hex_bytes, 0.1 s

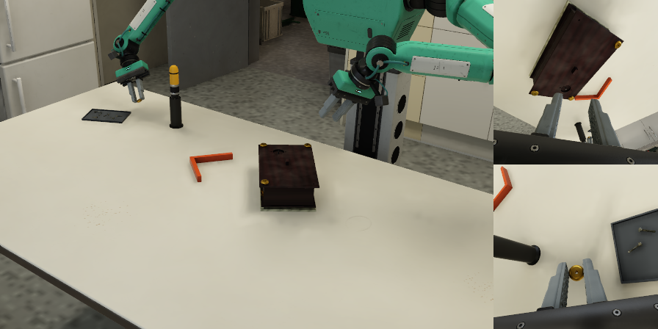R -376 792 2076, 26 68 -68, -90 42 9, 19. L 218 608 1486, -49 84 25, -84 -37 -39, 34. Base. Camera 860, 0 45 89, 100 -1 0

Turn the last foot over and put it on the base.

8CA77589D87C7B1913FFC7368548B976C763824B08800800800
